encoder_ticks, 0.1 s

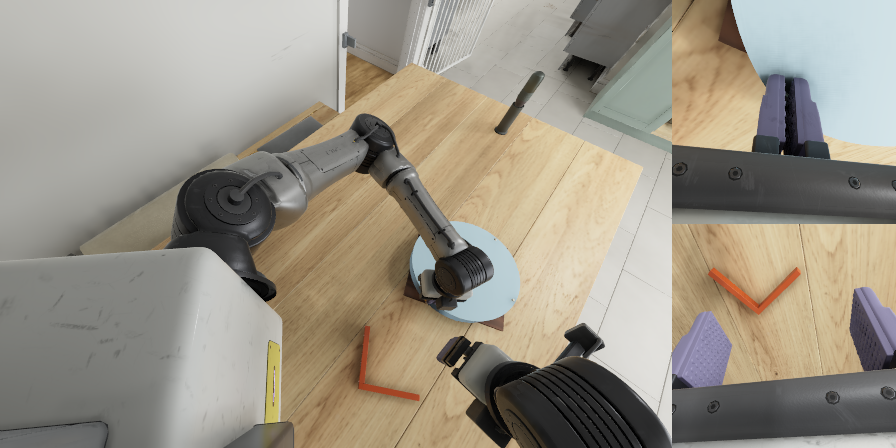R joints 84 14 -78 123 81 -98 67, 363 38 274, 14 11 -98, 64 -77 0, 94. L joints 58 50 -82 119 64 -85 150, 412 207 62, 1 -1 -100, 99 -15 1, 5. Torso joints 554. Base. Camera 166 66 686, 4 49 -87, 100 -8 0
2999,2205,1158,3443,2966,933,2806,94,2706,2612,1117,3403,2773,1077,3756,5,554,0,0,2048

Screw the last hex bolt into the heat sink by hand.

2999,2205,1159,3445,2969,932,2808,94,2692,2608,1108,3394,2758,1088,3755,0,553,0,0,2048
